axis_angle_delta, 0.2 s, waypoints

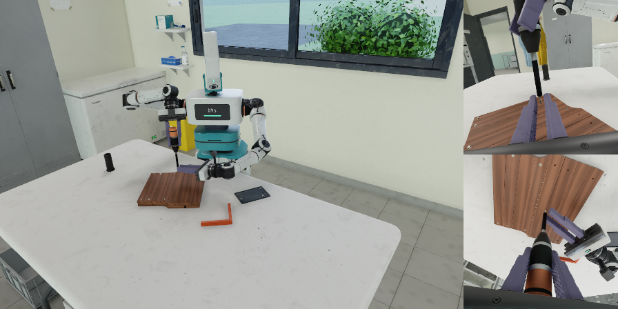R 531 -110 246, 52 14 -84, -26 97 0, 36. L 526 -96 111, -26 -96 -10, -96 26 0, 14. Base. Camera 1914 384 875, -89 -14 -44, -14 99 -4

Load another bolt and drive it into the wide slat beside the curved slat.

right position: 0.2 0.0 0.1; rotation: 0.00 -0.07 -1.00 0.5; gripper: 0.0
left position: 0.5 2.2 0.1; rotation: 0.71 0.70 0.10 2.8
base: 0.0 0.0 0.0
